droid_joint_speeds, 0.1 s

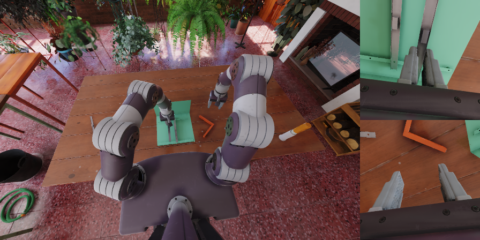R joints 15 24 32 86 0 37 0, 458 -293 939, 0 0 -100, 25 97 0, 60. L joints -23 40 40 75 0 25 23, 436 26 813, 0 0 -100, -1 100 0, 13. Torso joints 731. Base. Camera 9 -9 1590, 49 -6 -87, -12 -99 0

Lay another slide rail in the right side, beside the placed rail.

[0.00, -0.01, 0.00, 0.01, 0.00, 0.00, 0.00, 0.36, -0.01, 0.19, 0.02, -0.12, 0.00, -0.09, 0.01, 0.90, 0.000, 0.000, 0.000, 0.00]
